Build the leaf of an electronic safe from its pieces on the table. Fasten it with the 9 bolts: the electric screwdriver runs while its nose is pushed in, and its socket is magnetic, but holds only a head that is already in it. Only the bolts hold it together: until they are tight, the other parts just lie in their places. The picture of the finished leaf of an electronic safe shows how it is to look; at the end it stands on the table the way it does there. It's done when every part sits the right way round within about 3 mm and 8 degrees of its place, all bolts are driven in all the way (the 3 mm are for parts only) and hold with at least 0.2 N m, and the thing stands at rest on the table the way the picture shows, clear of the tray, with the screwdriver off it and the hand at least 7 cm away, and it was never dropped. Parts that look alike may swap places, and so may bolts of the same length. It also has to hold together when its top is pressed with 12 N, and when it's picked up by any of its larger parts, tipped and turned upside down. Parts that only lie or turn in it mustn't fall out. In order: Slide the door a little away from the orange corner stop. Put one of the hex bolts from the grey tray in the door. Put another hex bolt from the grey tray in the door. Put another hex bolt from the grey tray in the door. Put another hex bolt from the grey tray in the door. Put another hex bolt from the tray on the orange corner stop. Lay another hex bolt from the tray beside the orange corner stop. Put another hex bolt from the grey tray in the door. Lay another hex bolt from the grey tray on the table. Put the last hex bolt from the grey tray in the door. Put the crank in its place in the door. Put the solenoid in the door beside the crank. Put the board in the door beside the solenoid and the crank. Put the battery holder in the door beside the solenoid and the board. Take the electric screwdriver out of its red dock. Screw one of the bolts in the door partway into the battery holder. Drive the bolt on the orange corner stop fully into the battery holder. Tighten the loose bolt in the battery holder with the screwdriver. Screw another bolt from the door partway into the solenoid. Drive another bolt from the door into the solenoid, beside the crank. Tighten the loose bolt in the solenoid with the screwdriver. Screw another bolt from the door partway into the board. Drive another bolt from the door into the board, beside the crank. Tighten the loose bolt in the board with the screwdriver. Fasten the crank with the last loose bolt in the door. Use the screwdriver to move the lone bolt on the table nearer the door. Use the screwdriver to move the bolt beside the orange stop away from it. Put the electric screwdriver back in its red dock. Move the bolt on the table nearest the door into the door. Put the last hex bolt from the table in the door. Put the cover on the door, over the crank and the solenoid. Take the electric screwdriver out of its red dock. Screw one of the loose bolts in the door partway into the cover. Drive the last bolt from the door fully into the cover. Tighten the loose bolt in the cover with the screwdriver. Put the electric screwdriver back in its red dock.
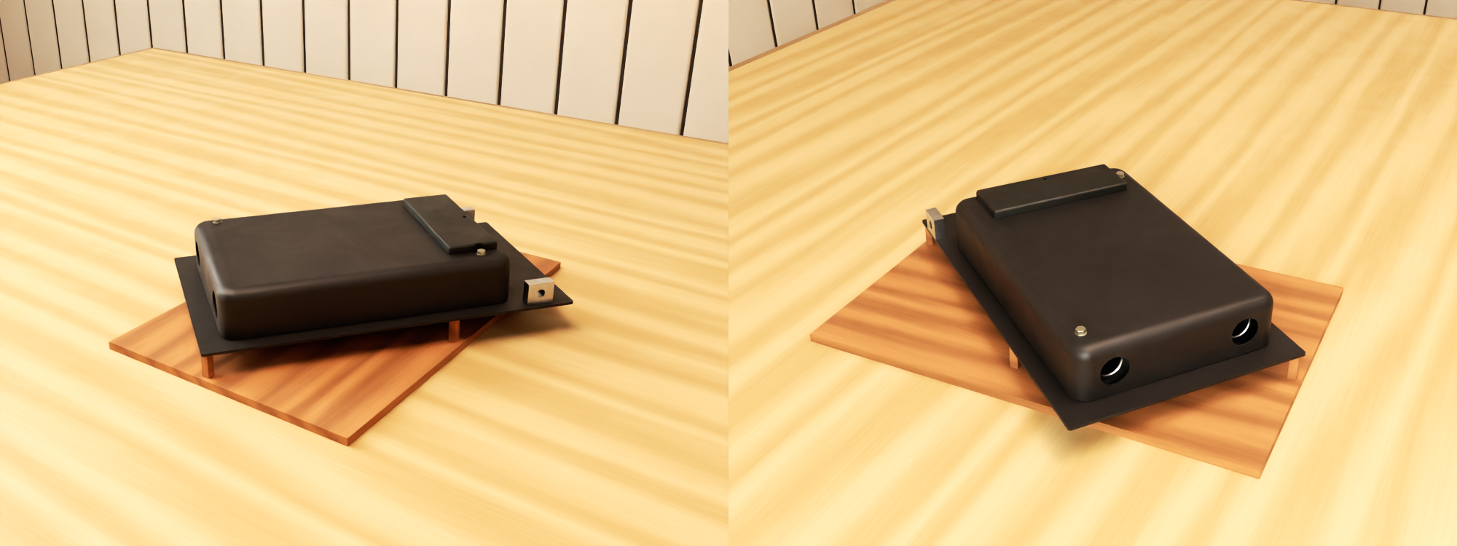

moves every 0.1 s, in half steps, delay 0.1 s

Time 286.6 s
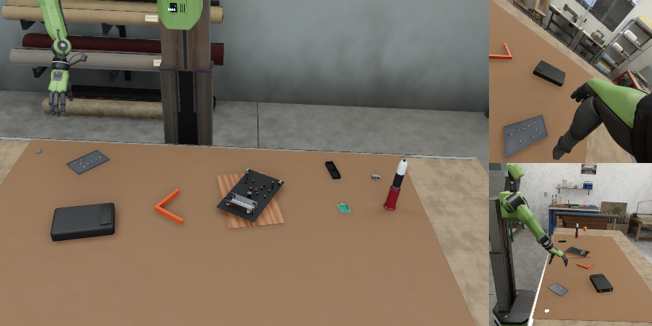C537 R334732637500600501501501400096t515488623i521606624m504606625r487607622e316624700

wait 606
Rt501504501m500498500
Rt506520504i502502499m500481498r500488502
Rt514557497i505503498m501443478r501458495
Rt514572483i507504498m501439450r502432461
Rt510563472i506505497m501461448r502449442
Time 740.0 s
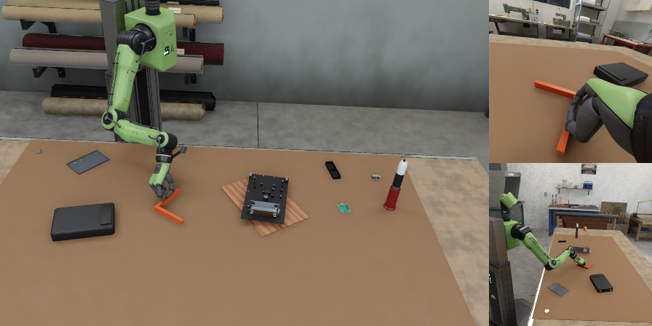C537 R439796580535591477447499416000t518541605i520550607m507545563r489543556e374759655

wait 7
R500502500
hold
R502502500
hold
hold
hold
hold
hold
hold
R500500500
R498500502
R495500503
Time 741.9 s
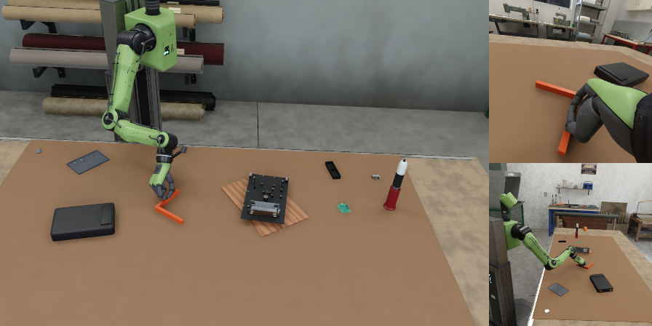C537 R439796580535591477447499415000t518541605i520550607m507545563r489543556e374759655

R493500505
R493500503
R494500501
R496500501
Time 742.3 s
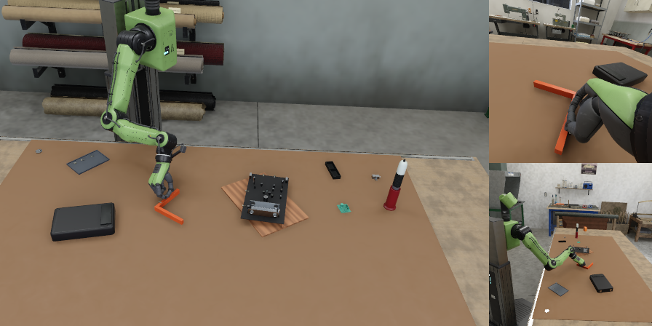C537 R438796580534591477446499416000t518541605i520550607m507545563r489543556e373759655

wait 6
R500502500
R502502498
hold
R505502497
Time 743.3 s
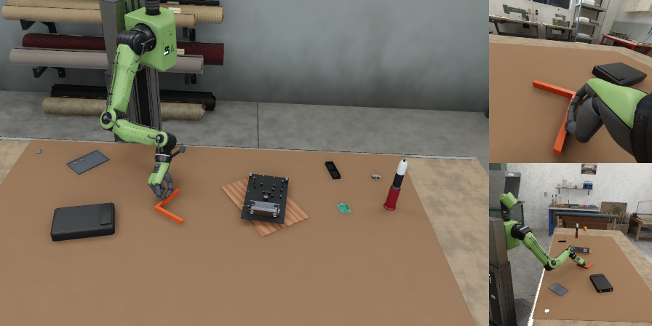C537 R437796581534591477446499416000t518541605i520550607m507545563r489543556e373759655

R505502495
R505502495
R505502497
R505502497
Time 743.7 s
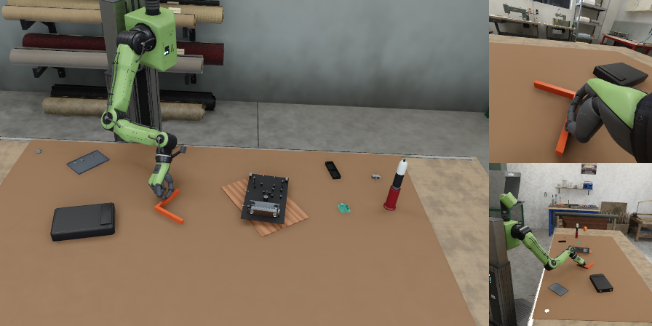C537 R438796580535591477446499416000t518541605i520550607m507545563r489543556e374759655

hold
hold
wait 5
R498504502
hold
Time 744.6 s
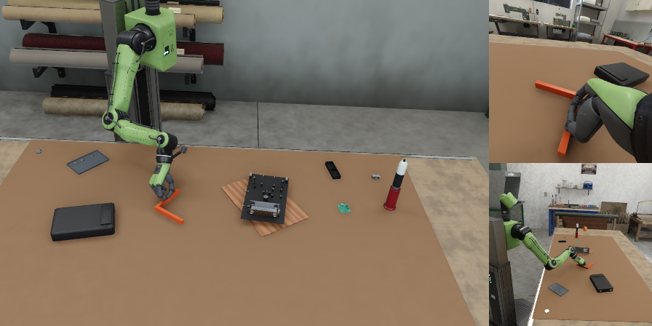C537 R439796580535591477447499415000t518541605i520550607m507545563r489543556e374759655

R495502503
R493502505
R491502504500500502500
R491502504
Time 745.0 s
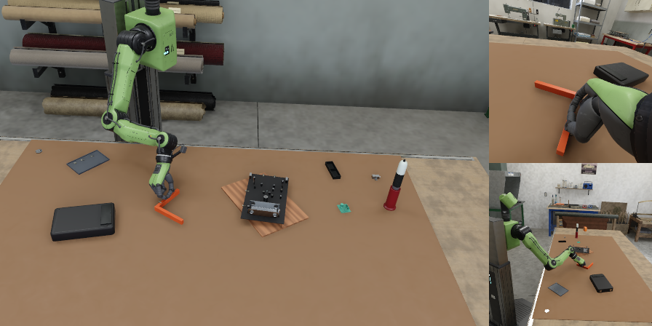C537 R438796580535591477447499416000t518541605i520550607m507545563r489543556e374759655

hold
hold
hold
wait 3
R500504500
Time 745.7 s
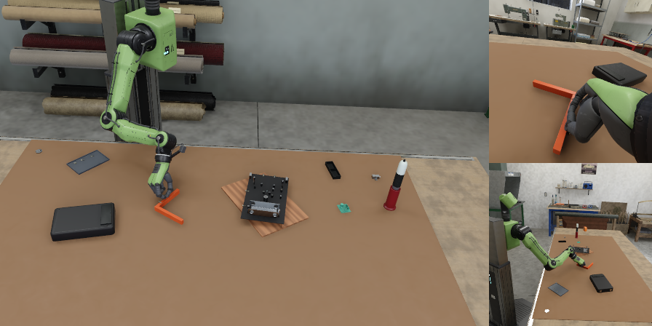C537 R437796581534591477447498415000t518541605i520550607m507545563r489543556e372759655

hold
R500506500
R502506498
R505506497
R507504495
R509504496
R509504496500500498500
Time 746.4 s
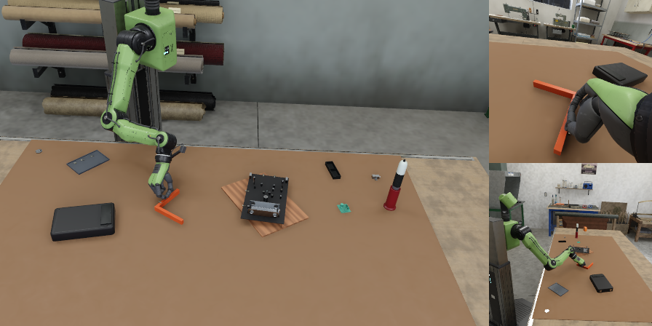C537 R438796580534591477447499415000t518541605i520550607m507545563r489543556e373759655

R507504495t501505498
hold
R503504496
hold
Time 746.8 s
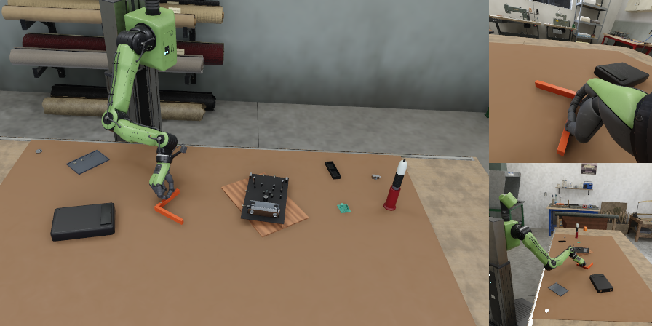C537 R439796580535591477447499415000t517542605i520550607m507545563r489543556e374759655

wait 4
Rt501504498i500495497
Rt501501500i500499499m500499505r501498504
Rt500497501i499504500m499499508r501497507
Rt500496502i499506501m499499509r500499506
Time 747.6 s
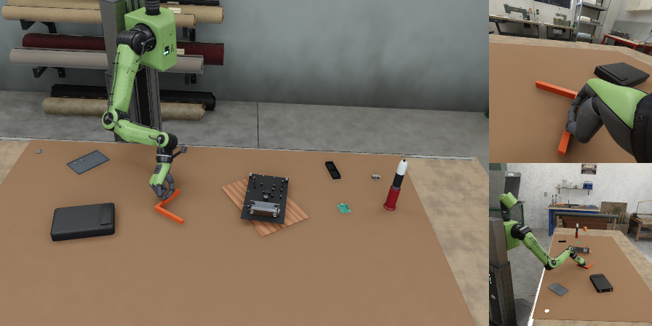C537 R439796580535591477447499415000t517542605i519550607m507545564r490542557e374759655

Rt500496502m500498505r500499506
Rt500495502i499504501m500500503
Rm500500502
Rt500496502
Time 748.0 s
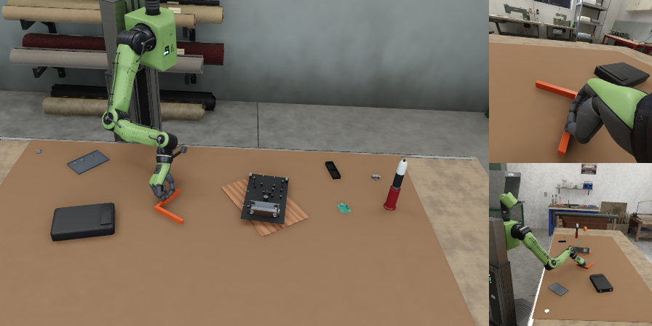C537 R439796580535591477447499415000t518540605i519555607m506543573r490540565e374759655

Rt500496502
hold
Rt499492502i499506501
Rt499491502i499507501
Ri499507501
Rt499494502
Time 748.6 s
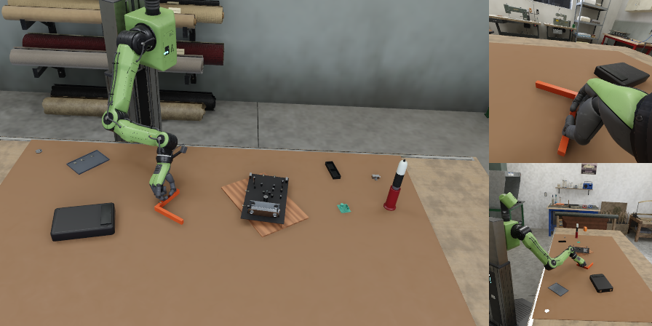C537 R439796580535591477447499415004t518533606i518561608m506543574r490540566e374759655

Rt499497501i500499500
Rt500502500i501496499m500500498r500500499
Rt500505499i501493498m500500497r500500497
Rt500505498m500500497
Rt500504498i501496498m500500497r500500497
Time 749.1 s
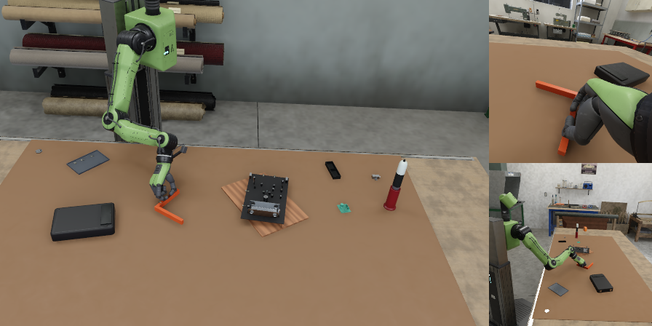C537 R439796580535591477447499415002t518534605i519559607m506543572r490540564e374759655

Rt499503499m500500497r500500497
R500498500t500501501i500499501m500500497
R500490502500500502500t499499502i499501502m500500497r500500497
R495482503t499494503i499505502m500500506r500500505
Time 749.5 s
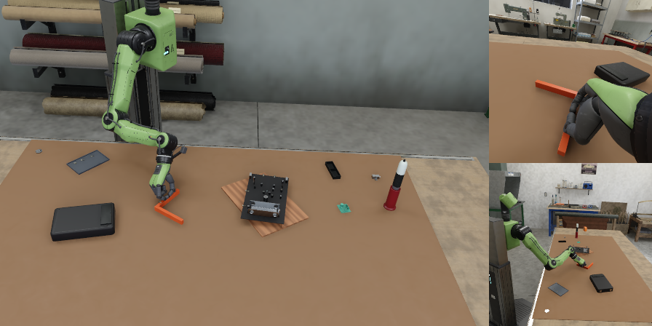C537 R439796580535591478447499415000t518539603i519555605m506543568r490540561e374759655

R500500500500500500500t499495502
Rt500497501
hold
Rm500501500r500500501
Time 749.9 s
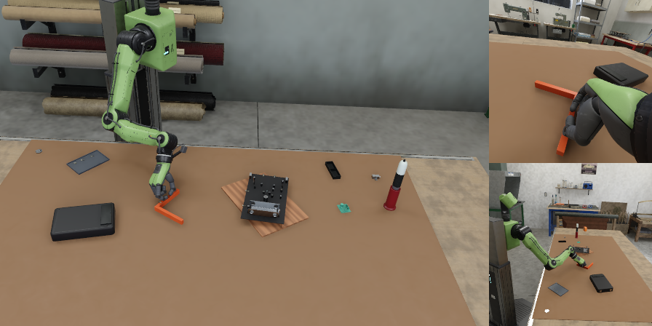C537 R439796580534591478447499415003t518534606i518560607m506543574r490540565e374759655

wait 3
R500496500t499500501
R500488500
R495482503498502502500
R488478510496502501500
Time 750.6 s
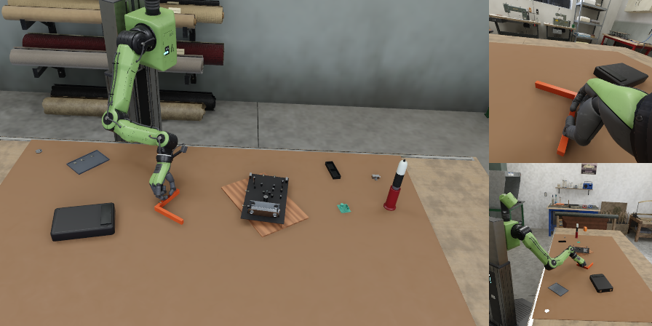C537 R439795580534591477447499416003t517534607i518560607m506544574r490540566e374759655

R476476518495502503500
R471474523493504505500
R479480516
hold
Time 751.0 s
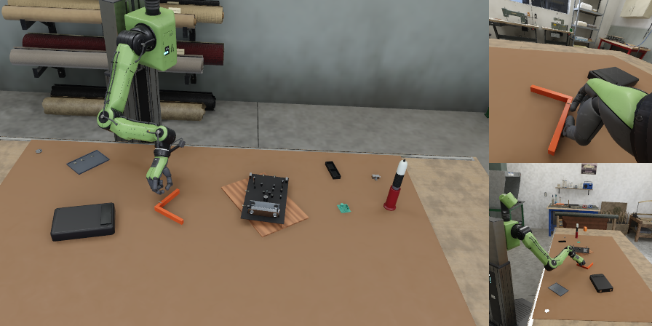C537 R435790583532591474445495417003t517534607i518560607m506544574r490540566e369757654

R500500502
hold
hold
hold
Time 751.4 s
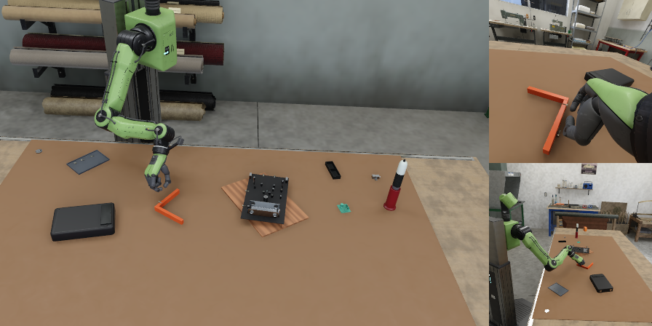C537 R433789584531591473445494417003t517534607i518560607m506544574r490540566e367756654

hold
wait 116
R500490498
R502474498498500502500
R502458498495502503500
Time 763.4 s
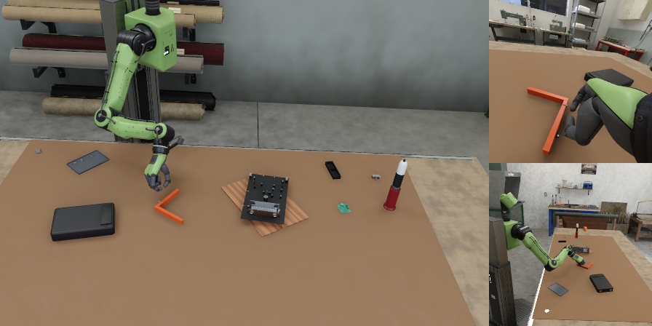C537 R433788584531591472444494417003t517534607i518560607m506544574r490540566e367756654

R502448500495502503500
R502446502495504503500
R499448504495504503500
R500460502
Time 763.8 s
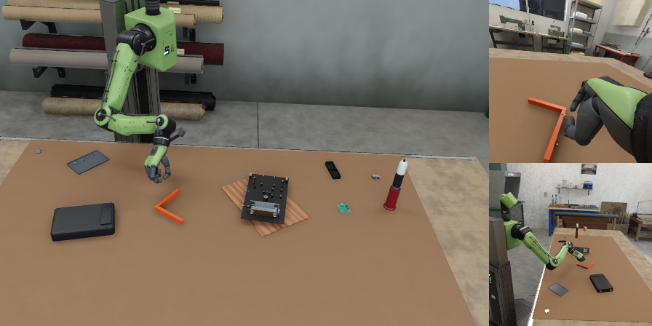C537 R434776584528591468443490419003t517534607i518560607m506544574r490540566e368753650

hold
R500496500
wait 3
R500496500
R500484500e500484500
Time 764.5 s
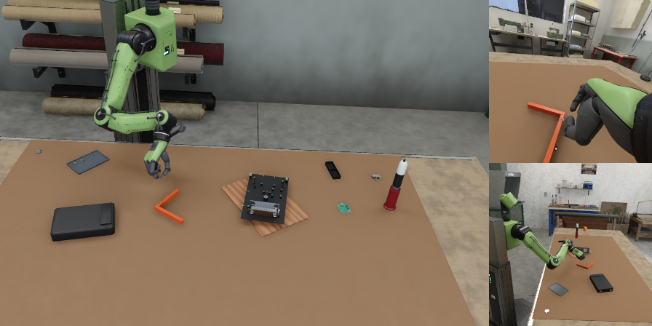C537 R433774584528590468443489419003t517534607i518560607m506544574r490540566e369752650

R500466500e500464500
R500450502e500448500
R498444502e500444500
R500442500e500442500
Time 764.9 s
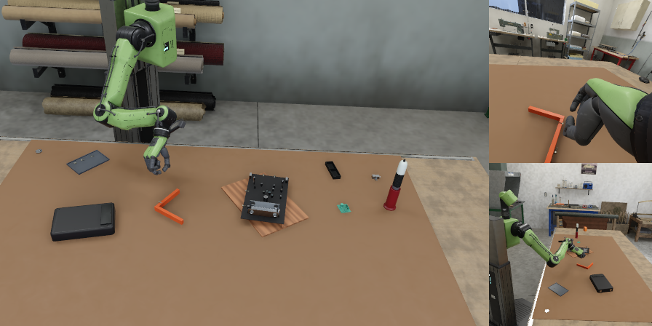C537 R434768584528590468442489419003t517534607i518560607m506544574r490540566e369746650

R500448500e500444502
R500458500e500452502
R500474500
hold
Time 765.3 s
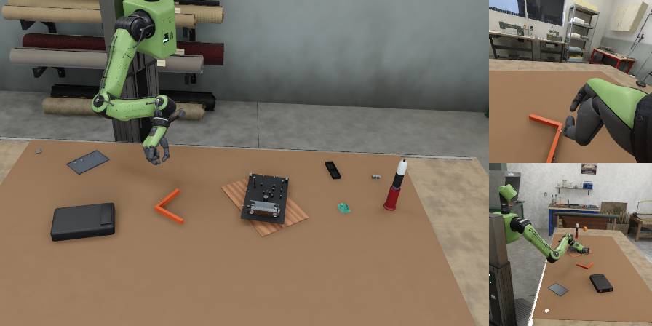C537 R434757584528590467442488419003t517534607i518560607m506544574r490540566e369736649

hold
R500498500
hold
hold
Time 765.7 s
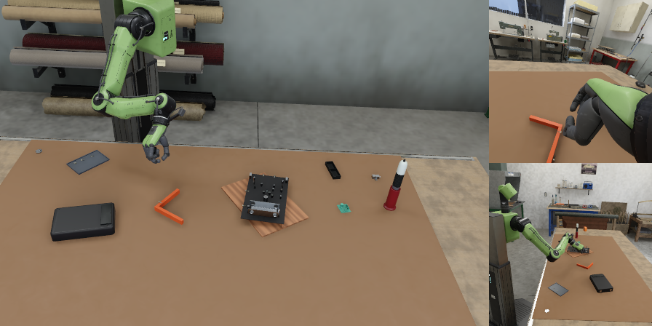C537 R434756584527590467442488419003t517534607i518560607m506544574r490540566e369735649

hold
R502500500 B500500503
R510500502502498500500 B500500512
R527496507502492498500 B500500527
